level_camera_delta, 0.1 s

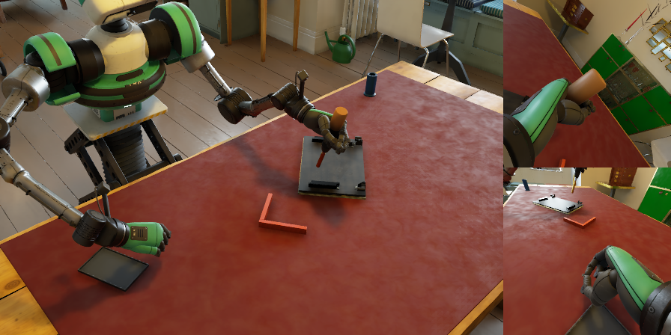R -244 908 966, 4 85 53, 100 -7 4, 0, tips 17 38 106, 19 51 108, 7 43 70, -10 40 62, -22 40 56. L 223 720 1108, 13 30 -95, -97 -13 -18, 0, tips 15 -49 121, 23 -43 123, 5 -46 123, -9 -33 64, -21 -36 65. Base. Camera 1720, 0 58 82, 100 0 0

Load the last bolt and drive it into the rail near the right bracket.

R533486518518508498500t501501500i500499499m500500500r500500500l500500500 L454473491494520500500t494487493i495511494m500512492r500496496l500497493 B500500500
